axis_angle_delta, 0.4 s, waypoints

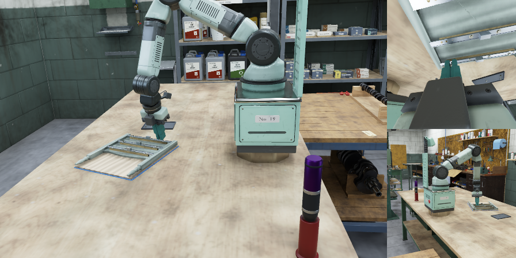R 386 -32 815, -10 -28 -96, 94 -34 0, 5. Camera 81 1213 1284, 13 -93 -33, -99 -12 -5

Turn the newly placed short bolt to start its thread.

position: 0.0 -0.1 -0.1; rotation: 0.78 0.02 0.63 0.4; gripper: 0.6
